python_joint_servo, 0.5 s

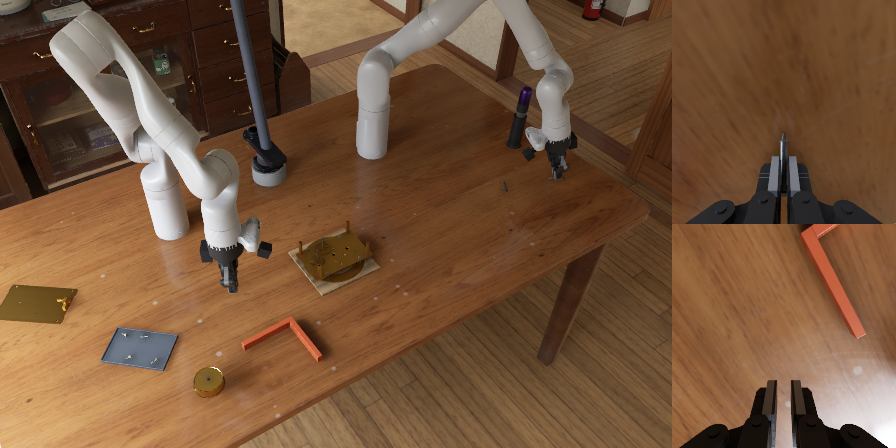R joints -30 30 -45 115 29 46 28, 431 -311 128, 0 0 -100, 87 -50 0, 10. L joints -42 45 -4 99 25 24 131, 466 707 34, 11 24 -96, -92 40 0, 4. Camera 1343 -610 1194, -61 39 -69, 53 85 0
right.servo_j([-0.516, 0.530, -0.780, 2.005, 0.512, 0.807, 0.493])
right.gripper.move(0.010)
left.servo_j([-0.731, 0.781, -0.075, 1.734, 0.439, 0.423, 2.281])
left.gripper.move(0.004)

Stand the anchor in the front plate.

right.servo_j([-0.386, 0.527, -0.913, 1.914, 0.512, 0.952, 0.587])
right.gripper.move(0.014)
left.servo_j([-0.673, 0.625, -0.115, 1.818, 0.412, 0.521, 2.219])
left.gripper.move(0.000)
